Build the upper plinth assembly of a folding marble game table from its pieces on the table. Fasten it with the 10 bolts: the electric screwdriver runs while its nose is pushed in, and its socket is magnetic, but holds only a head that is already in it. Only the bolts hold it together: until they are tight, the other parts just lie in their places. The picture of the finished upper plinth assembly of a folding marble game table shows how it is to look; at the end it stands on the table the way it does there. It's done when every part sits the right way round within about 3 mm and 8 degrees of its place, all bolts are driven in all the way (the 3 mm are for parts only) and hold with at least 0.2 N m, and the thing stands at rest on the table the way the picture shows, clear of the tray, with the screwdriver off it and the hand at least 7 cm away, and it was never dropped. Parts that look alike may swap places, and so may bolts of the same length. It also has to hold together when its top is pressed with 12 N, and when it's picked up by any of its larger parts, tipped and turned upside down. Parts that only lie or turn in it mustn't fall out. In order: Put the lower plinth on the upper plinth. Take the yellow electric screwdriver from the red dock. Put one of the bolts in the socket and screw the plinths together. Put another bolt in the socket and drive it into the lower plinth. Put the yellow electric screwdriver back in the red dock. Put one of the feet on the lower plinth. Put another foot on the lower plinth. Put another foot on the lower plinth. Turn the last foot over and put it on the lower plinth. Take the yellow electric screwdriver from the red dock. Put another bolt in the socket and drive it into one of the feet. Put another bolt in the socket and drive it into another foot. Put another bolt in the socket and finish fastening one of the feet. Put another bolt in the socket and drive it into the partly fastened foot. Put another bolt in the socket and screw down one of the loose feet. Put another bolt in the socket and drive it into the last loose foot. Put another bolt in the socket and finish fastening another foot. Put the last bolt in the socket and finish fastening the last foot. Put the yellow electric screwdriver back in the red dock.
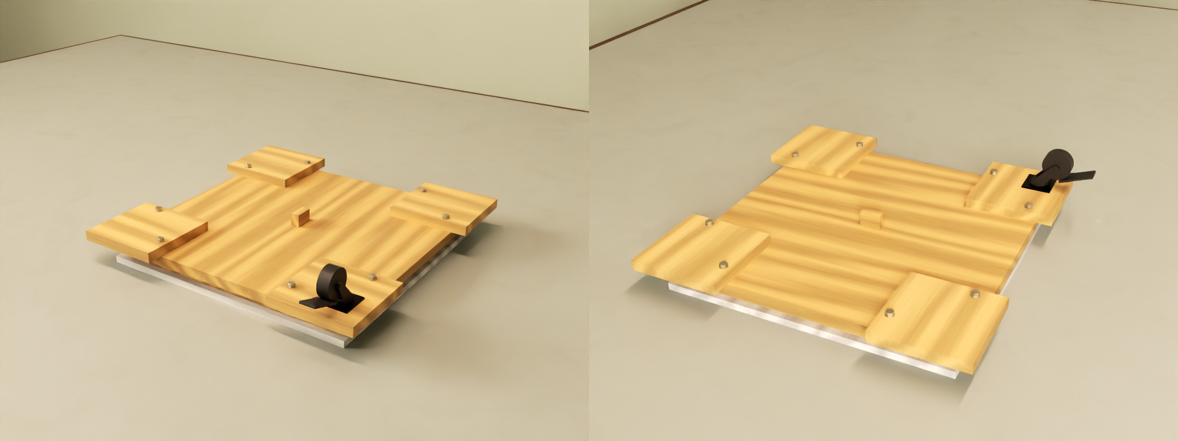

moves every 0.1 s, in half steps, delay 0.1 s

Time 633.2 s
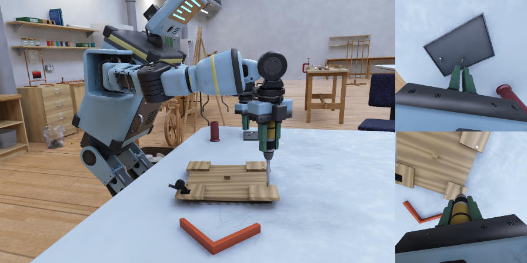C514 R544561437499600502589500545030e471515456 L555588602501600500426501432008e533537675

R498508498
hold
R498510498
R500510498
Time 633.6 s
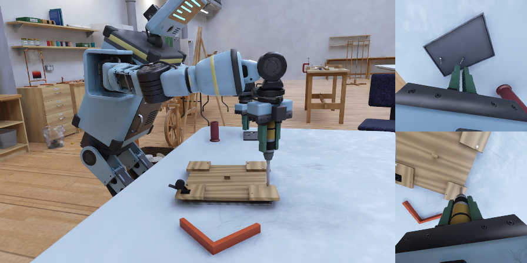C514 R544561437499600503589500545030e471516456 L555588602501600500426501432008e533537675

hold
R500508500
R500508502
hold
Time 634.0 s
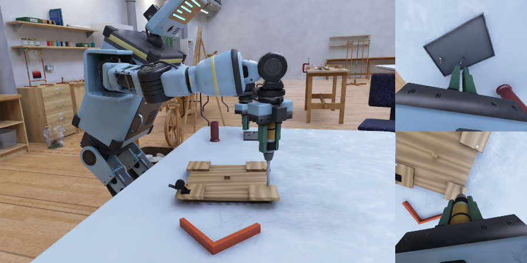C514 R544561437499600503589500545030e472516457 L555588602501600500426501432008e533537675

R500510500
hold
hold
hold
